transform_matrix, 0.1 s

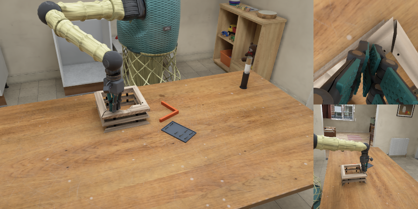R 688 -550 128, 3 -4 -100, -88 -47 -1, 5. Base. Camera 1705 -862 816, -74 39 -54, 46 89 1
matrix: 0.470 -0.882 0.030 0.688 -0.881 -0.471 -0.045 -0.550 0.054 -0.006 -0.999 0.128; gripper: 0.005
base: 0.000 0.000 0.000

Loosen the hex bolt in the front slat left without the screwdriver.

matrix: 0.669 -0.742 0.042 0.691 -0.741 -0.670 -0.039 -0.548 0.058 -0.005 -0.998 0.128; gripper: 0.000
